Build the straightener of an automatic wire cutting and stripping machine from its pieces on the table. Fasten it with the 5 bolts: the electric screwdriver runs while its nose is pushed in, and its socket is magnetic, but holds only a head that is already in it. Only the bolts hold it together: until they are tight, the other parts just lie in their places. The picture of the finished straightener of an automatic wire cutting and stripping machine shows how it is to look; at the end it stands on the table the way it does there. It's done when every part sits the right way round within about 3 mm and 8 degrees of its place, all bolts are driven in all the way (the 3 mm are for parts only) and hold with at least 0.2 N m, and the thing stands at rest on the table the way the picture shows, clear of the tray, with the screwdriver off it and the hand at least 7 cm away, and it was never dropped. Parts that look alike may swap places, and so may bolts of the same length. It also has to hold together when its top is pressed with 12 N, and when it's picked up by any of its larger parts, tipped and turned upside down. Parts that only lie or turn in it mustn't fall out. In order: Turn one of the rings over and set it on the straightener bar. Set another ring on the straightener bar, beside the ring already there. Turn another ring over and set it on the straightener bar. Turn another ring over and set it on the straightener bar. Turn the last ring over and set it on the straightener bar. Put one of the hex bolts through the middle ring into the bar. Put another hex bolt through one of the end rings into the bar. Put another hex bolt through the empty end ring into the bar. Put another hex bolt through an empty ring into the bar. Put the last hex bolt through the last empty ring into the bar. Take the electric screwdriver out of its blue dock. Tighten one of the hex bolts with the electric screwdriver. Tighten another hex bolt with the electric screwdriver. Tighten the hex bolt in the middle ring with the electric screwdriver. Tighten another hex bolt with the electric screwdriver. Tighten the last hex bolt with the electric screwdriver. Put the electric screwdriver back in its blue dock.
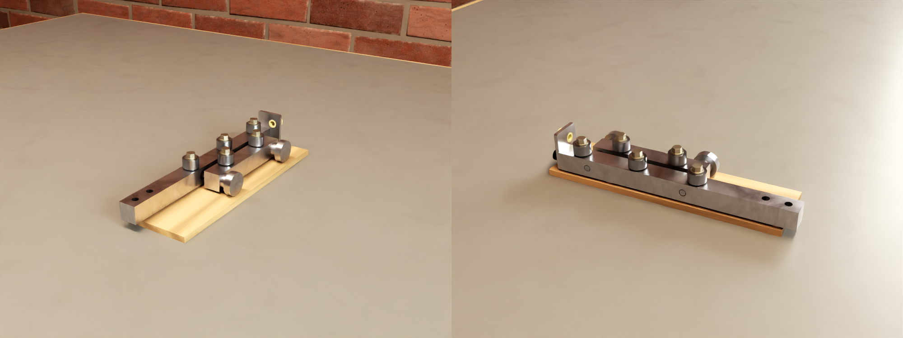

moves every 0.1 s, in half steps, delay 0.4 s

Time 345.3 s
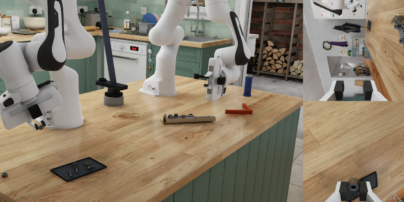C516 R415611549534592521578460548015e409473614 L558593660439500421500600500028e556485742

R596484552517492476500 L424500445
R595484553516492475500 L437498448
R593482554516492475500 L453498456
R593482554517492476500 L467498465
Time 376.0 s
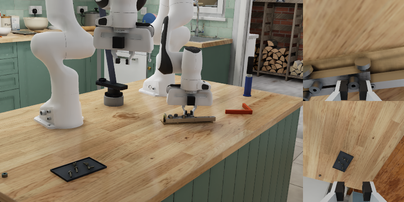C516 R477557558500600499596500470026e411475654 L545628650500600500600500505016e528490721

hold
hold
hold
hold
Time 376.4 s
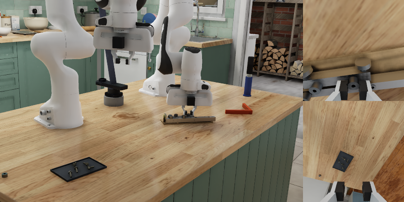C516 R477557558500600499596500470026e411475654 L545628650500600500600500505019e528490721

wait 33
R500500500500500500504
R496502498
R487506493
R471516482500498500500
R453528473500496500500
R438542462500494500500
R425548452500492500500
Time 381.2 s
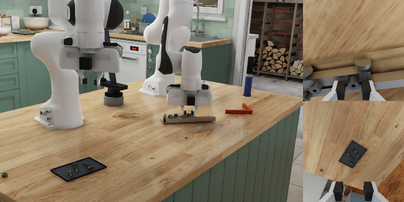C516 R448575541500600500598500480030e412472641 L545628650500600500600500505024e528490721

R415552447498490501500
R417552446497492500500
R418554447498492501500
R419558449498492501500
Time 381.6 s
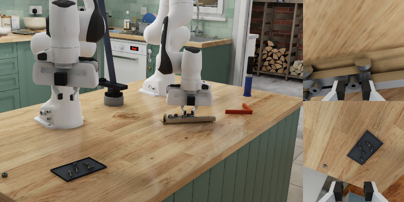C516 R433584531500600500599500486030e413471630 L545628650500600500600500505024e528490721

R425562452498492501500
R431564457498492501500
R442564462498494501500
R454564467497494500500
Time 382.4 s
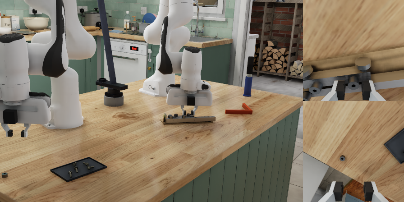C516 R401608511500600500600500499030e412479596 L545628650500600500600500505024e528490721

R495540497
R500526497497498500500
R502512499
hold
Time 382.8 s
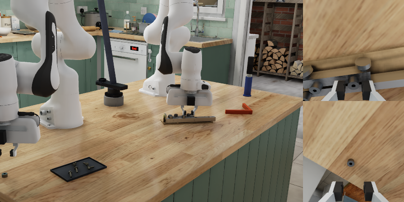C516 R394622507500600500600500504030e409486584 L545628650500600500600500505024e528490721

hold
hold
hold
hold
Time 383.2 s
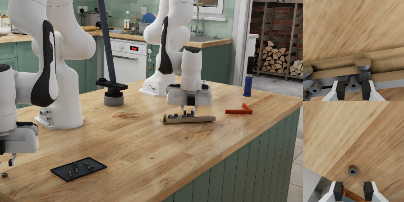C516 R394628506500600499600500505030e408490579 L545628650500600500600500505024e528490721

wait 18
R499502498
R499508498
R496518498
R499526498
R499528498
R501524502
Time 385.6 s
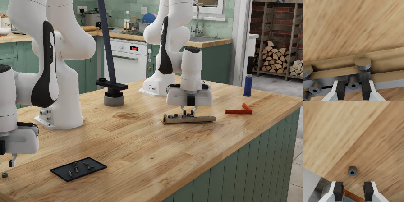C516 R394628506500600499600500505030e408490579 L545628650500600500600500505024e528490721

R498516501
R500510500
hold
R500502500
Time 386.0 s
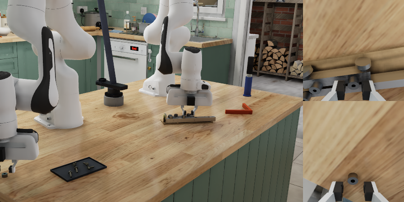C516 R393634506500600499600500505030e408493575 L545628650500600500600500505024e528490721

R500502500500500500482
hold
hold
hold
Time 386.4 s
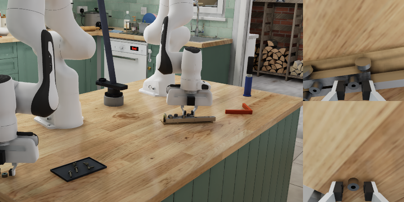C516 R393635506500600499600500505030e408494574 L545628650500600500600500505024e528490721

hold
hold
hold
hold
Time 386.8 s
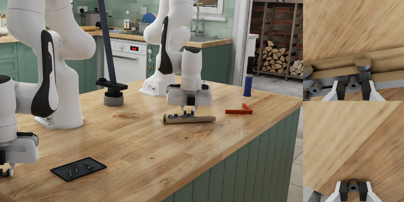C516 R393635506500600499600500505016e407494574 L545628650500600500600500505024e528490721

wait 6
R500494500 L500496500
R501484502 L500488500
R504472502 L500480500500500503500
R511458507500498497500 L498476501499498506500
R518450514502496493500 L498474501500494510500
R529448521501494489500 L496476498499488518500
R545454531502492483500 L498476497497486525500
R558454538503488478500 L498472497496484531500
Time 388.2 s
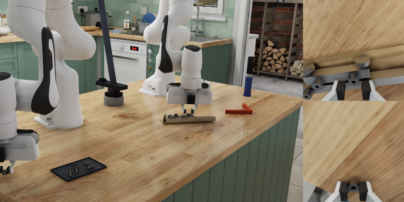C516 R394632506500600499600500505016e408492576 L545626650499600500600501504024e528489723

R570458547503486475500 L499470496496482534504
R579464555505486474500 L499470493494480535500
R584470562507484474500 L499470493493480533500
R588472563506484472500 L500470490491480535500
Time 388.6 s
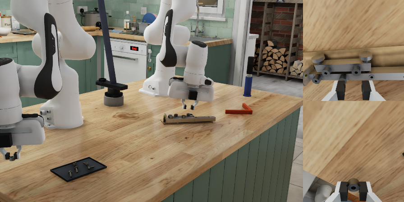C516 R401621512510600500599490510016e408483588 L544620650485599498598515513024e533486728

R589476565508484471500 L502470486490482536500
R587480566509484473500 L500470484489482534500
R589480568509484473500 L499470483487480533500
R589478568509484473500 L501472482487480533500
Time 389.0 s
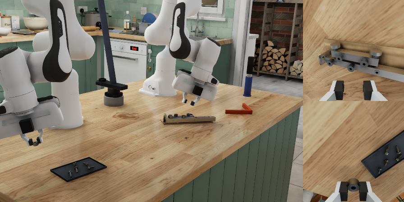C516 R418614523527596505594472520016e411477599 L543614648462592490589539525028e537484732

R590480567512484473500 L503474478486482531500
R592484565512484473500 L503476478485482532500
R592486565512486473500 L502476476483480531500
R590486569512486473500 L503478475482480529500
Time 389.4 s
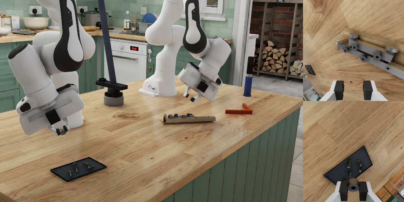C516 R434610536543590512585456527016e414475606 L543608645446581478575559531028e540484734

R588486571513484475500 L503478475481482530500
R587486569513484475500 L503480478481480530500
R587486566514484476500 L499480476479480529500
R589486565516484475500 L497480474478480527500
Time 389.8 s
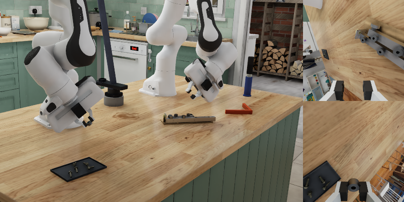C516 R453606549556579524572439532016e418474611 L544603641434564461555577533028e544485734

R589486565516484475500 L499484476477480526500
R587486566516486475500 L496484475477482526500
R587486569517486476500 L495484474476482524500
R586486567517486476500 L493486475476482524500
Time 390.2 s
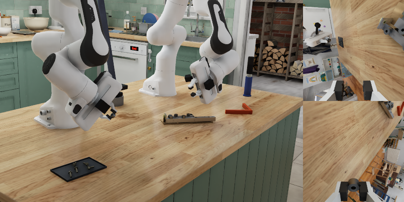C516 R471604564566565538556424533016e420474613 L543598635429542444533591527028e548486734

R586486567518484478500e515516458 L493490478478484520500
R586486567518484478500 L492494483484488515500
R587484569518486478500 L495496487487490510500
R587484572520486480500 L494498489
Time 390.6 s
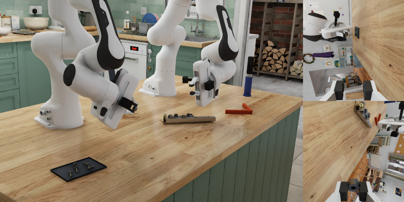C516 R492600580570547554537412529016e425476607 L543594628433516427511599511028e554490732

R584486572522486480500 L494500492497498502500
R581488571522486480500 L495498494
R577488569521486481500
R574488569518486484500
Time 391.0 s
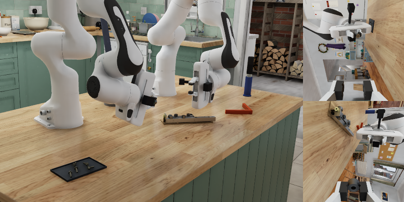C516 R508598592570531565522405521016e428479600 L542592625438502421501600501028e556492730

R564490562516490488500
R549494550509494493500
R534498537505498496500
R521500524
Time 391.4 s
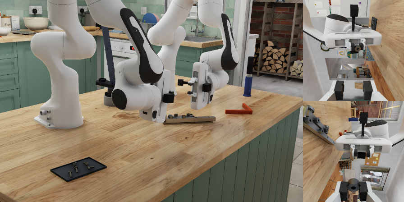C516 R524595607564510576506401508016e434486589 L541592624439500421500600500028e557493729

R511500514
R505500503
R501500502
hold
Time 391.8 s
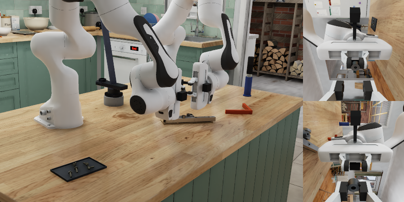C516 R535593618560501580500400501016e441491584 L541592624439500421500600500028e557493729

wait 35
L498502497
L492504493
L486506488
L483504485
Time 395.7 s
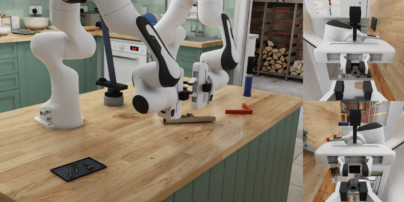C516 R537593620561500580500400501016e442492584 L541592624439500421500600500028e557493729

L486502485
L491500489
L495500494
L498500497
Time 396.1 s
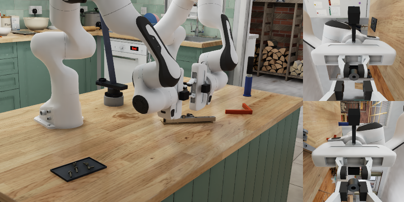C516 R537593620561500580500400501016e442492584 L538593622439500421500600500028e557494728

hold
L500500500500500500484
L500500500
hold
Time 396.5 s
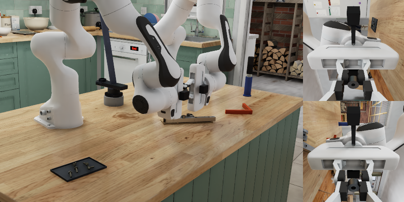C516 R537593620561500580500400501016e442492584 L537593620439500421500600500028e556495727

hold
hold
hold
hold
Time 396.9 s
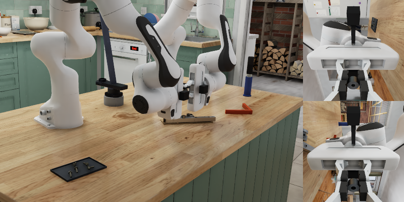C516 R537593619561500580500400501016e442492584 L537593620439500421500600500016e556495727

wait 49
R500500500500500500514
R500500500500500500510
hold
hold
hold
R496500495 L502502503502500499500
R489500489 L506506508505500496500
R478500472497502502500 L510508513509500493500
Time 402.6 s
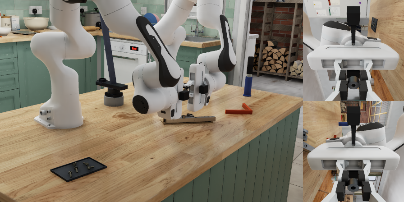C516 R537593620561500580500400501026e442492584 L537593620439500421500600500016e556495727

R467500455494504505494 L510510515516502488500
R455504439486508511500 L509514518522504483500
R441510432478512517500 L512516521527504479500
R435510424473516521500 L513516523530504477500
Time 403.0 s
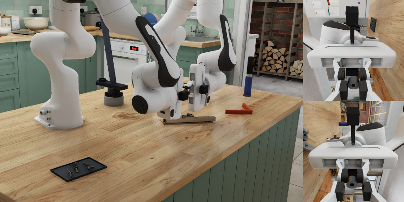C516 R536593619561500580500400501026e441492584 L537594621439502421501600501016e556494727

R431510422474516523500 L516516523530504474500
R432514423473516524500 L514518525530504474500
R434518425473516524500 L514518525530504474500
R434518422474516525500 L514518525529504475500
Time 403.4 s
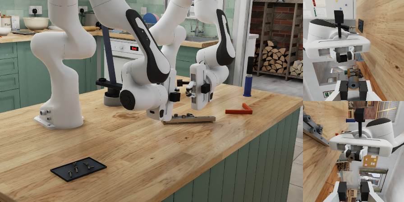C516 R526594607565513575508401510020e435485591 L540597625438520424512598516016e552490730

R432518419474516525500 L514518525529504475500
R430516420474516525500 L515520526530504474500
R430518423475516527500 L515520526529504472500
R430520423474516528500 L514522525527506473500
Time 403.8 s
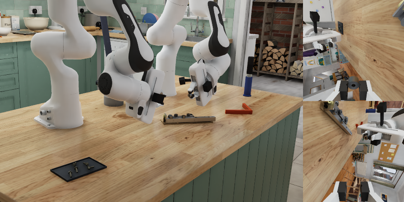C516 R512597591569537562526407527020e429478603 L543601630442546433530589536016e546486733

R430522423474516528500 L511522524527506473500
R427522423477516528500 L511522524529504472500
R425524424478516530500 L513524523527504473500
R424522425477516528500 L512526521527504473500
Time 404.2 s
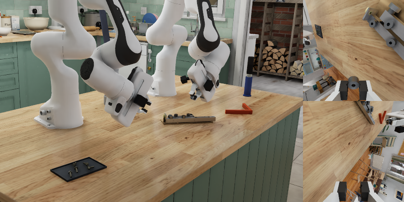C516 R497601574567559545546419538020e426475611 L546605636451569447546572552016e542484734

R425522427475516530500 L510528520526504472500
R425522427476516531500 L510528515526504472500
R426526425479514532500 L510532515526504472500
R428530424479514532500 L507532512525504473500
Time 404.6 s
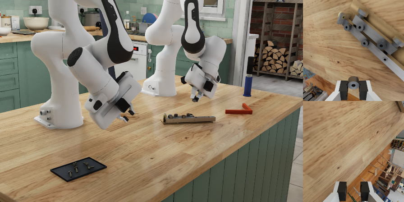C516 R482605558557578526565438544020e424474612 L549609641464586464560550562016e538484733

R432534426479514532500 L503528508523504474500
R435536429481514530500e492520441 L502524506520504480500
R437540435482514529500 L501518504515504483500
R446542443483512526500 L501516504510502490500
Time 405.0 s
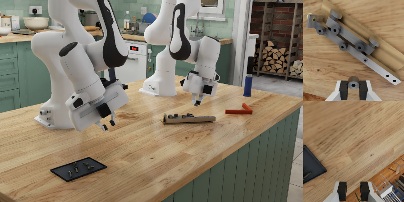C516 R466609542541591507581460544020e423475608 L552615644482597484569524568016e534485729

R457546455486510524500 L501512502
R471546467490506516500 L501508502502500499500
R481542479493504511500
R491534489495502507500 L500500500
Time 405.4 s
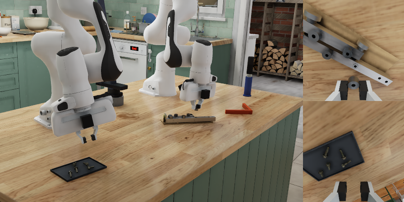C516 R452617528520598492591484539020e422479597 L552620646497600498573503568016e529488724

R498524497
R500514500
R500506500
hold
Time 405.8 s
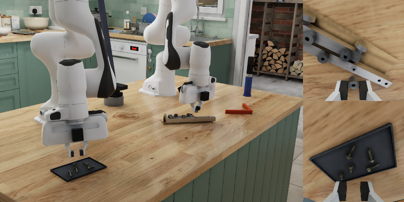C516 R444626520507598484594499534020e428486586 L553622646499600500574500568016e528489723

hold
hold
hold
hold
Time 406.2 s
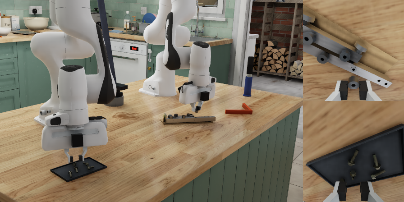C516 R444629520506598483594500534020e428487584 L553622646499600500574500568016e528489723

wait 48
L500504500
L502514499
L500520500
L500522500
L500520500
L500516500
L500510500
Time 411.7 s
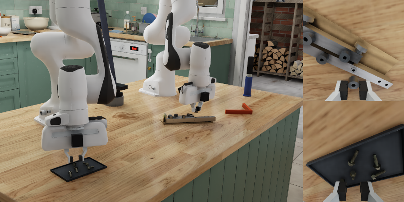C516 R444629520506598483594500534020e428487584 L553624646499600501574500568016e529490721

hold
L500502500
hold
L500500500500500500515
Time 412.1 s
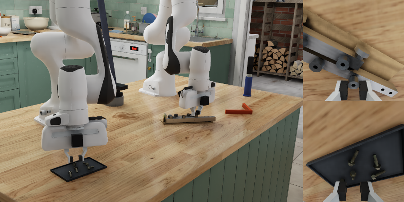C516 R444629520506598483594500534020e428487584 L553628646499600500574500568016e529492719

L500500500500500500508
hold
hold
hold
hold
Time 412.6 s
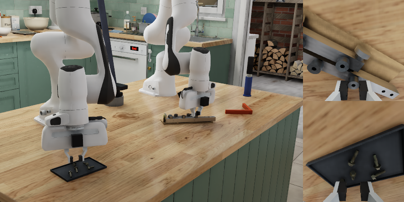C516 R444629520506598483594500534020e428487584 L553628646499600500574500568022e529492719

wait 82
R500504500
R499512498
R499520498
R499524498
R500522500
